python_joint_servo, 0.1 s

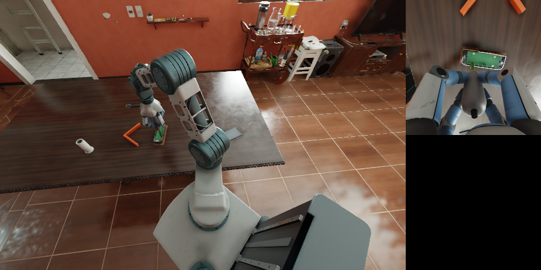R joints 48 -47 24 103 2 53 83, 561 -137 165, 1 -2 -100, 9 -100 2, 27, tips 0 -24 156, 23 0 156, 0 22 156, -23 0 156. Torso joints 592. Base. Head -48 53. Camera -10 108 796, 40 -45 -80, -74 -67 0
arm.servo_j([0.835, -0.818, 0.410, 1.805, 0.030, 0.922, 1.444])
arm.gripper.move(0.027)
arm.move_thumb(0.000, -0.024, 0.156)
arm.move_index(0.023, 0.000, 0.156)
arm.move_middle(0.000, 0.022, 0.156)
arm.move_ring(-0.023, 0.000, 0.156)
torso.move(0.592)
base.move(0.000, 0.000, 0.000)
head.move(-0.837, 0.923)

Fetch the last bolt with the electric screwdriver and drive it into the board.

arm.servo_j([0.837, -0.829, 0.396, 1.820, 0.041, 0.912, 1.444])
arm.gripper.move(0.012)
arm.move_thumb(-0.001, -0.001, 0.143)
arm.move_index(-0.015, 0.010, 0.130)
arm.move_middle(-0.006, -0.018, 0.129)
arm.move_ring(0.018, 0.010, 0.126)
base.move(0.000, 0.000, 0.001)
head.move(-0.836, 0.923)
